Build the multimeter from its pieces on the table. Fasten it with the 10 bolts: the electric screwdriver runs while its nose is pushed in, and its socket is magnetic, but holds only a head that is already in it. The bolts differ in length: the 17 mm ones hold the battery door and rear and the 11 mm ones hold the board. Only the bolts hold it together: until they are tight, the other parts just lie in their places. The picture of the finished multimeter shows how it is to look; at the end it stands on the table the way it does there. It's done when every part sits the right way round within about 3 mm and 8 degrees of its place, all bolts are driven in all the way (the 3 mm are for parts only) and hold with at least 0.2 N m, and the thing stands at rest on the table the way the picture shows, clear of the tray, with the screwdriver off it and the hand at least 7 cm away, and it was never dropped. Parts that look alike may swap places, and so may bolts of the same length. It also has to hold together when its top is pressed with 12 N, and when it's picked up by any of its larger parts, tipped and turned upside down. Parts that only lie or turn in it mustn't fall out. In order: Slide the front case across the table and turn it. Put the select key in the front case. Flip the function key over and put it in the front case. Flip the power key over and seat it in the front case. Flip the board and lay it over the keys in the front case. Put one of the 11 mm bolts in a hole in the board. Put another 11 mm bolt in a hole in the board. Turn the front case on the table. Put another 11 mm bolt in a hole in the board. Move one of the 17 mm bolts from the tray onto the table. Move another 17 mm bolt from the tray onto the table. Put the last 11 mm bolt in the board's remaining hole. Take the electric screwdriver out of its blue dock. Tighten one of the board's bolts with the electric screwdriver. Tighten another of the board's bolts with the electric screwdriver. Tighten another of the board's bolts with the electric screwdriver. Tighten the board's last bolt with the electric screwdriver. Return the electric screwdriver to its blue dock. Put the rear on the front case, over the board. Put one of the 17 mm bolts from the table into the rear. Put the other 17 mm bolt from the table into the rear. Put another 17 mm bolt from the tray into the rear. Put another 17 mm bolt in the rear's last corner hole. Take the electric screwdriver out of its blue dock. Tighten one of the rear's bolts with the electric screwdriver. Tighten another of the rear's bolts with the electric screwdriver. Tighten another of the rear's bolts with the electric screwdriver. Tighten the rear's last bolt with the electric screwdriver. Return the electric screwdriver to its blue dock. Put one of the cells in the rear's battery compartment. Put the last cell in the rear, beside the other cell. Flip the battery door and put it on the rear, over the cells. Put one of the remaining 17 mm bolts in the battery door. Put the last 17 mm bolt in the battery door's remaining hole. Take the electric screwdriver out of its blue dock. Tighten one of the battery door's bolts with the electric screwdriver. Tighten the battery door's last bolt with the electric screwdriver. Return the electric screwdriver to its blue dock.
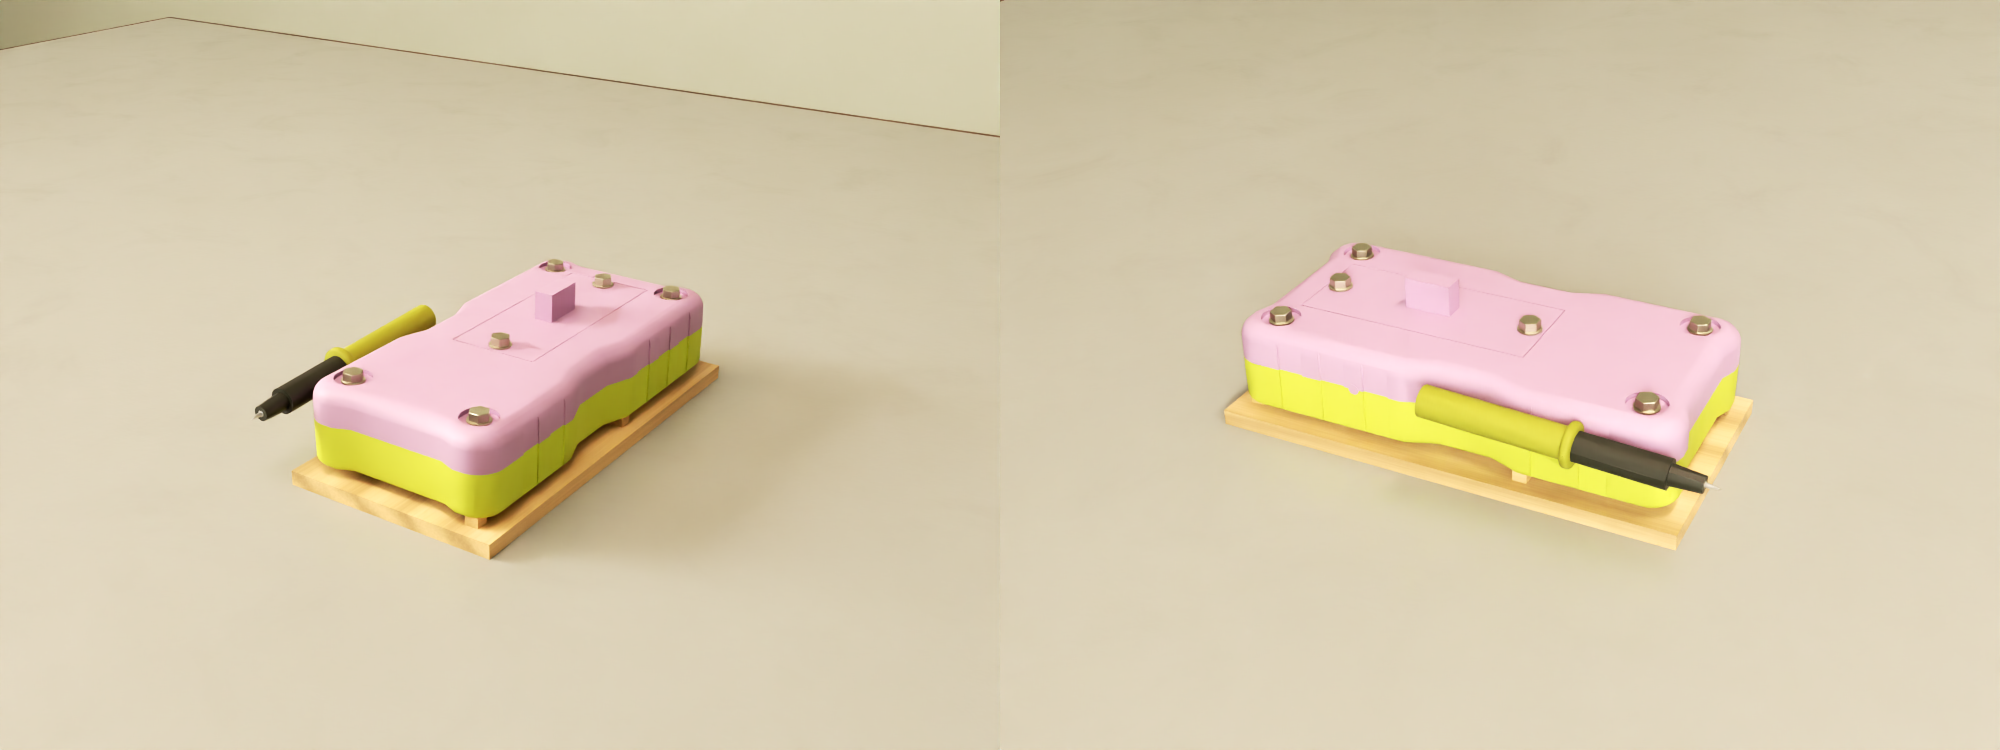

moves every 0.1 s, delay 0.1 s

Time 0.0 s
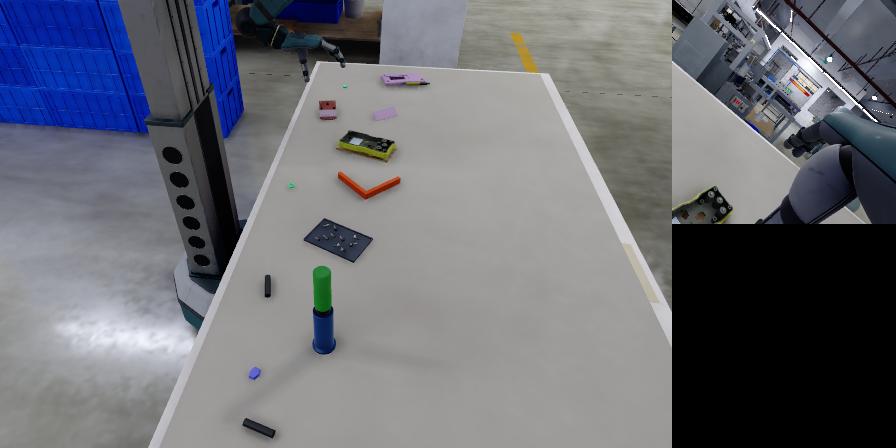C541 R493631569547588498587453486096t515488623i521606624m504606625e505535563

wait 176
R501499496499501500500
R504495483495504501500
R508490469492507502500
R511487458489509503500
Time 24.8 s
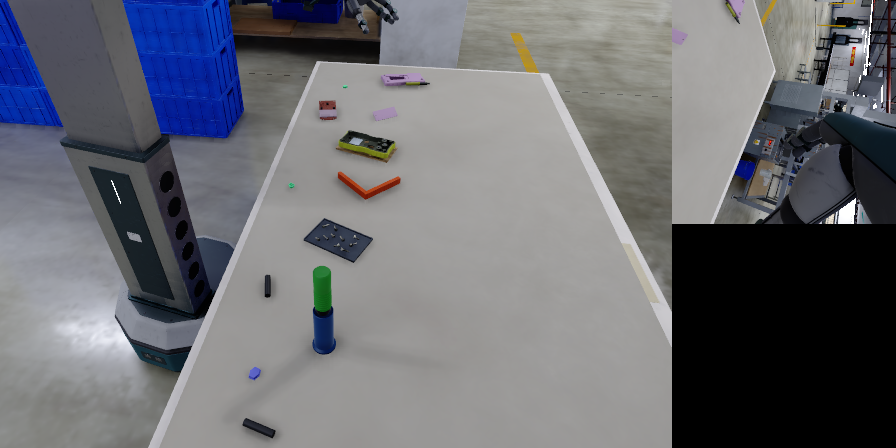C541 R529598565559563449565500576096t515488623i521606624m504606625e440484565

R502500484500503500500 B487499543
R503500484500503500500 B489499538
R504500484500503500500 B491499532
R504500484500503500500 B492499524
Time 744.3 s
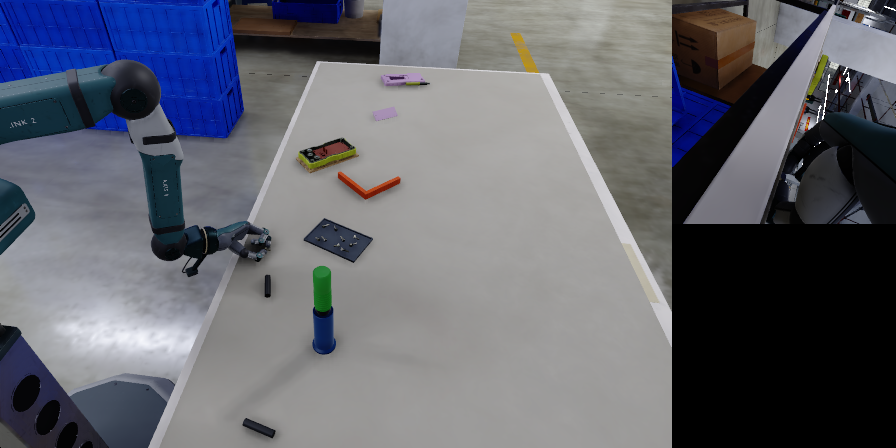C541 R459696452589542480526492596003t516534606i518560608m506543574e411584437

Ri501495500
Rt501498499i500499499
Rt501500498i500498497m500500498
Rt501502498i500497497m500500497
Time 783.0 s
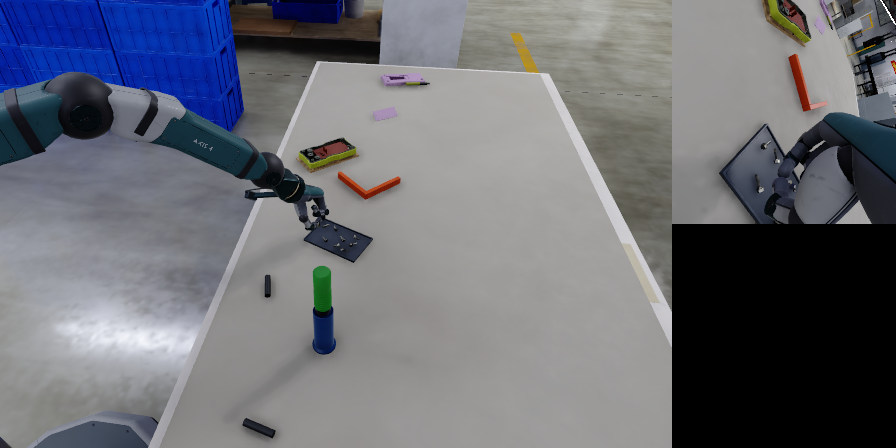C541 R489683461527593476552507585000t518537606i519554608m507545563e402577411

R499450494501505504500i500498499m500500502
R497461489503509506500
R495478484503513509500m500500502
R494492482504515511500
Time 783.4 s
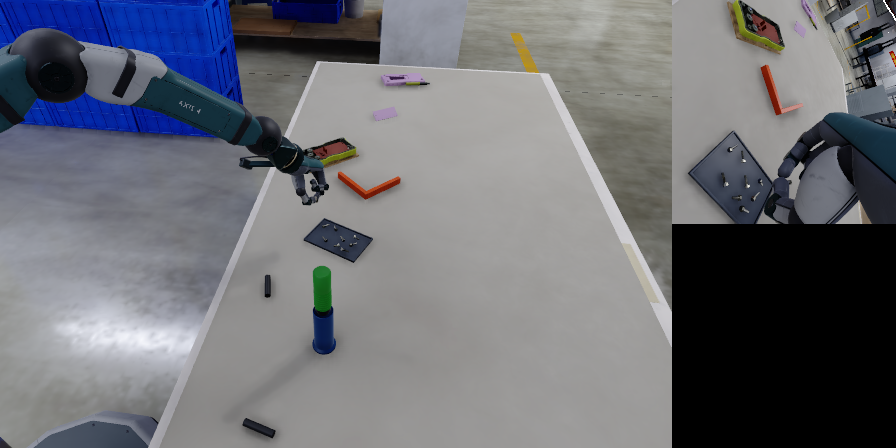C541 R488663459522595477557507582000t518536606i519554608m507545565e400561409

R494498481504516511500
R493499481504516510500
R493500481503516510500m500499501
R494500480503516510500
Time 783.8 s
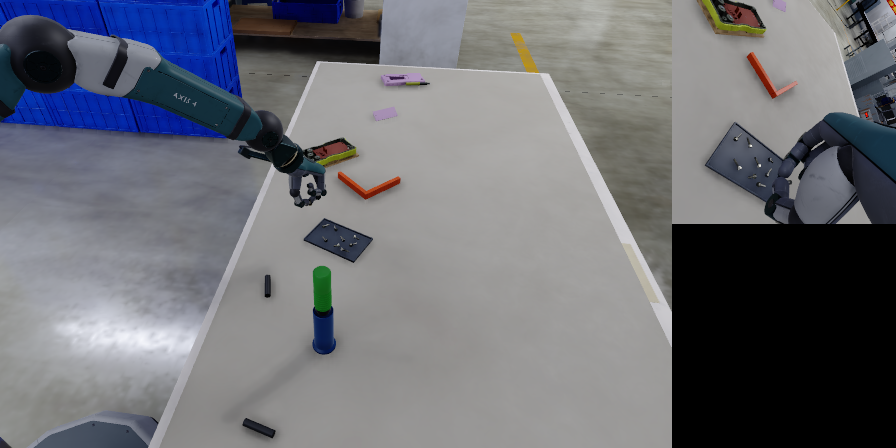C541 R485661452503598480573512568000t518536606i519554608m507545566e400557405

R494500480503516510500
R494499481503516509500
R494500481503517509500
R494501481502517509500
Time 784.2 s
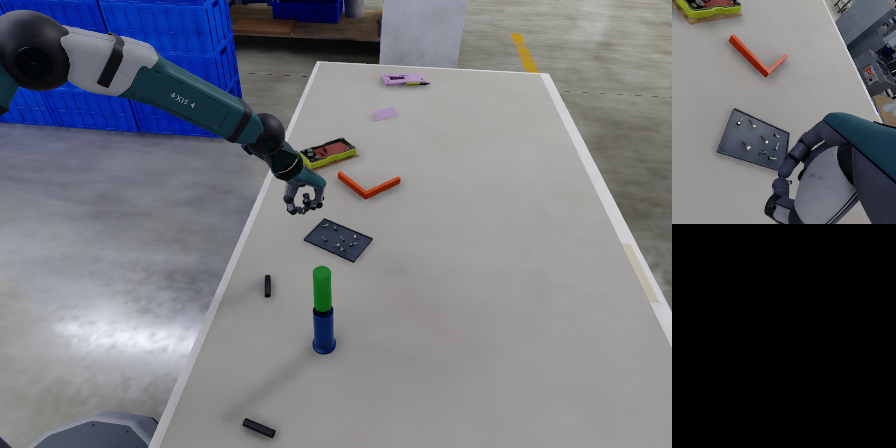C541 R481661444485598486584520550000t518536606i519554608m507544567e400555402

R493501481502517509500
R493500480502517509500
R493499480502517508500
R493500481502517508500
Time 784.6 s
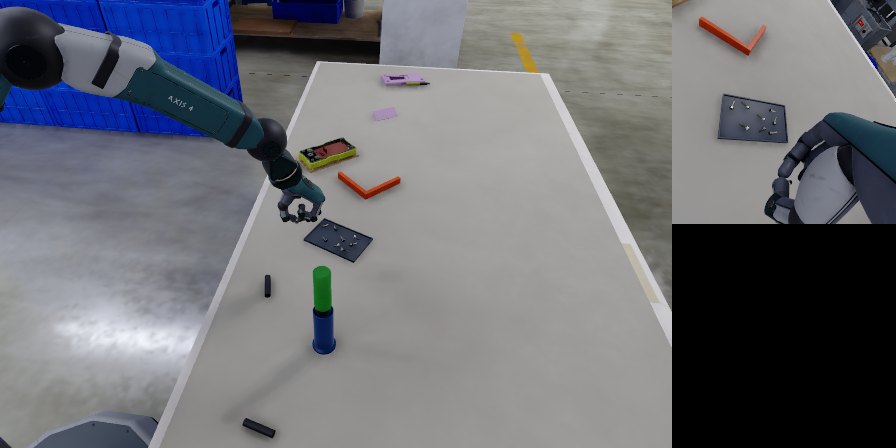C541 R478662436470595495591530529000t518536606i519554608m507544567e401553398

R493500481501517508500
R494500481501517508500
R494500480501518508500
R493501480501518508500
